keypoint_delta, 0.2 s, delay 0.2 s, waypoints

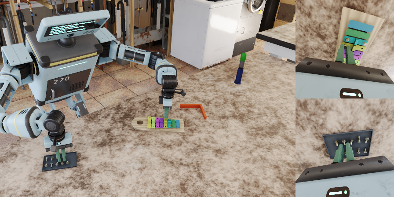R -364 887 908, 0 100 0, -94 0 -34, 10. L 125 865 1234, 0 100 0, -6 0 -100, 7. Base. Camera 915, 1 53 85, 100 -3 0

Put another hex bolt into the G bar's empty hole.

R500508500504500502496500498 L500504501500500509500500495 B500501500
